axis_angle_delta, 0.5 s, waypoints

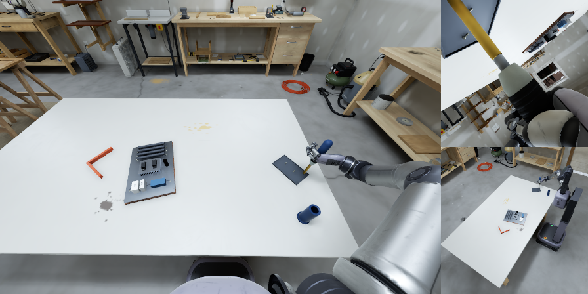R 550 -403 910, 99 12 -8, -13 98 -15, 0, tips 14 55 98, 18 60 105, 4 32 102, -10 44 101. Base. Head 0 50. Camera 129 -3 1406, 65 0 -76, 0 -100 0

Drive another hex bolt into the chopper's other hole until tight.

position: -0.2 -1.4 0.1; rotation: -0.01 0.02 -1.00 18.7; thumb: 0.1 1.0 -0.6; index: -0.1 -0.6 -0.1; middle: 0.0 -0.2 -0.1; ring: 0.0 0.0 0.0
base: 0.0 0.0 0.0
